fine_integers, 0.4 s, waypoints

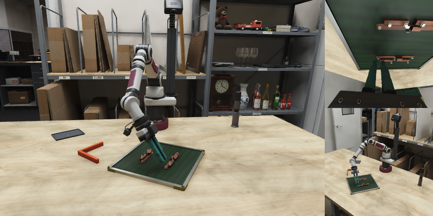R 505 -20 811, 24 49 -84, -83 55 8, 11. Camera 1264 -126 1212, -96 13 -25, 13 99 2
50503,-1967,81072,-12254,23439,4637,1083

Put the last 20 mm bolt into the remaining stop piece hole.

47691,-8109,83764,-7195,25817,6014,1083
